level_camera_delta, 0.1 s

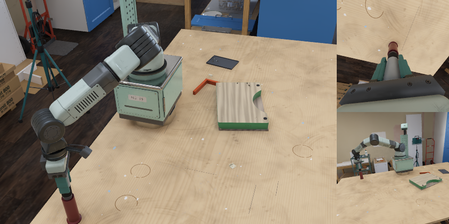R -346 827 798, 0 100 1, 11 1 -99, 32. Camera 1749, -3 58 81, 100 5 0

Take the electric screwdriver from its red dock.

R500495499499500500468
